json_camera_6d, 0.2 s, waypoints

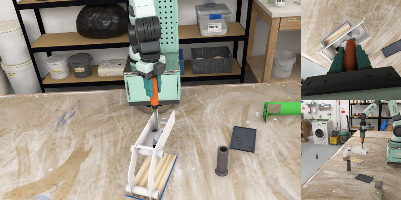R 11 -33 1013, 8 84 54, 69 -44 57, 29. Camera 1579, -8 -84 -54
{"arm": {"position": [0.011, -0.033, 1.013], "rotation": [-0.716, -0.328, 0.617, 0.693, -0.439, 0.572], "gripper": 0.029}}

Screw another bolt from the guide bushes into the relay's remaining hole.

{"arm": {"position": [0.012, -0.033, 1.013], "rotation": [-0.715, -0.323, 0.620, 0.694, -0.433, 0.575], "gripper": 0.000}}
